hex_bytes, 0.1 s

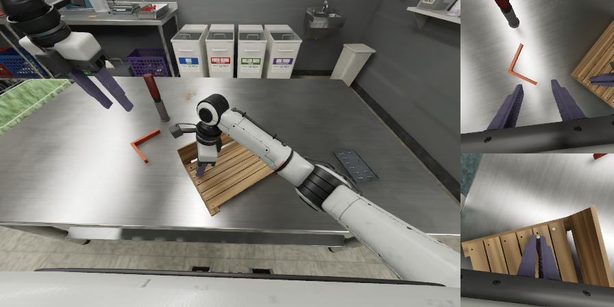R -110 465 297, -27 96 -5, -19 0 98, 6. L -316 245 377, 5 98 20, 98 -1 -20, 56. Base. Head 2 51. Camera 501, 0 78 63, 100 0 0

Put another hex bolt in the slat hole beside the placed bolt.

8007FE7D18007F5809FFF8008008008008008008FC800800800800800
